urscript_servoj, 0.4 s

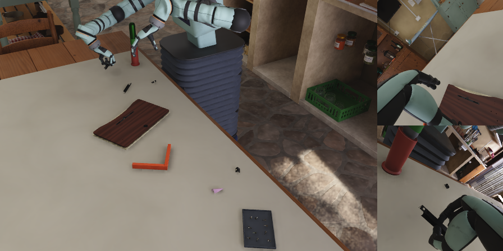R joints 67 26 -45 66 132 -117 -50, 499 -52 60, 0 0 -100, -71 70 0, 0, tips 15 30 90, 16 46 91, 5 38 53. L joints 39 104 -11 126 109 -82 71, 448 336 299, -1 -1 -100, -100 0 1, 81, tips 13 10 103, 18 -89 104, 3 -90 105. Torso joints 206. Base. Camera 993 1711 1003, -39 -71 -59, -88 48 0
servoj([1.1694, 0.4490, -0.7932, 1.1534, 2.3079, -2.0359, -0.8753]) # right
rq_move(255) # right
set_thumb([0.015, 0.030, 0.090]) # right
set_index([0.016, 0.046, 0.091]) # right
set_middle([0.005, 0.038, 0.053]) # right
servoj([0.6879, 1.8085, -0.1918, 2.1980, 1.8964, -1.4344, 1.2429]) # left
rq_move(0) # left
set_thumb([0.013, 0.010, 0.103]) # left
set_index([0.018, -0.089, 0.104]) # left
set_middle([0.003, -0.090, 0.105]) # left
set_torso([0.206])
set_base([0.000, 0.000, 0.0000])

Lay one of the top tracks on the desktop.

servoj([1.1821, 0.4578, -0.7956, 1.1649, 2.3322, -2.0458, -0.8540]) # right
set_thumb([0.016, 0.034, 0.088]) # right
set_index([0.017, 0.042, 0.089]) # right
set_base([0.000, 0.000, -0.0001])
